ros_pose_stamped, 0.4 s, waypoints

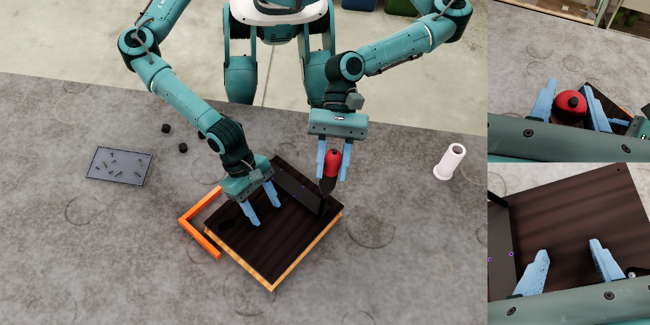R 648 -137 826, 46 38 -80, 63 -77 0, 56. L 671 -17 1006, 84 -21 -50, -25 -97 -1, 33. Base. Camera 1154 -239 1830, -54 6 -84, 10 100 0
right_pose: {position: {x: 0.6477, y: -0.1369, z: 0.8257}, orientation: {x: -0.894, y: -0.318, z: -0.298, w: 0.106}}
right_gripper: {position: 0.0560}
left_pose: {position: {x: 0.6707, y: -0.0173, z: 1.0065}, orientation: {x: 0.860, y: -0.112, z: 0.494, w: 0.059}}
left_gripper: {position: 0.0333}
base: {forward: 0.0000, left: 0.0000, turn_left: 0.000}

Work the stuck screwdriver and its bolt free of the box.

right_pose: {position: {x: 0.6466, y: -0.1424, z: 0.8070}, orientation: {x: -0.900, y: -0.317, z: -0.282, w: 0.099}}
left_pose: {position: {x: 0.6706, y: -0.0233, z: 1.0041}, orientation: {x: 0.862, y: -0.118, z: 0.491, w: 0.057}}
left_gripper: {position: 0.0096}
